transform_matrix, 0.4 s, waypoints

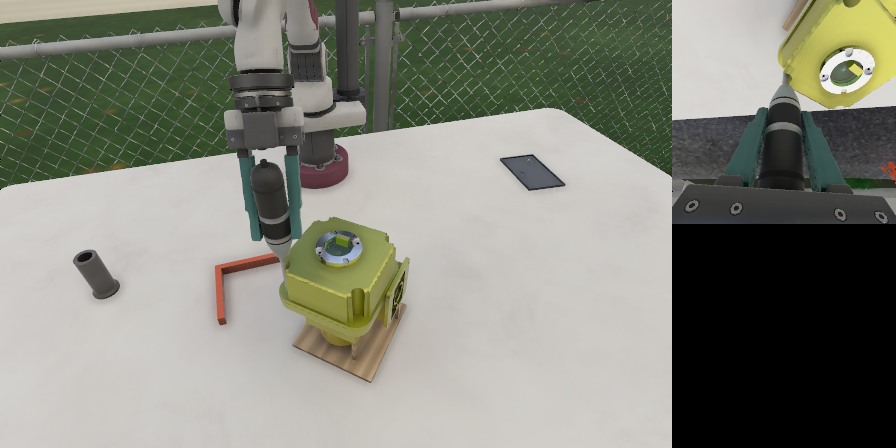R 518 -130 264, 41 -8 -91, 21 98 1, 36. Camera 866 -125 561, -74 15 -65, 22 97 -4
matrix: -0.887 0.208 0.413 0.518 0.194 0.978 -0.076 -0.130 -0.419 0.013 -0.908 0.264; gripper: 0.036

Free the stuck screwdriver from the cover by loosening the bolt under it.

matrix: -0.886 0.208 0.415 0.518 0.194 0.978 -0.076 -0.130 -0.421 0.013 -0.907 0.267; gripper: 0.000
